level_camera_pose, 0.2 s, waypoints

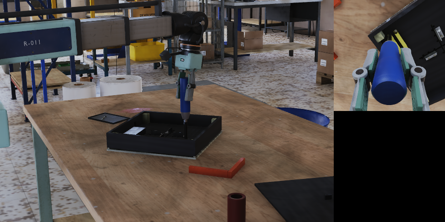R 46 384 1706, -14 99 -10, -61 -1 80, 31. Base. Camera 583, -1 25 97, 100 2 0
R512596677486599490439499580031 B500500500

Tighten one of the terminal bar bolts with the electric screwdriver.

R512596677487599490439500580022
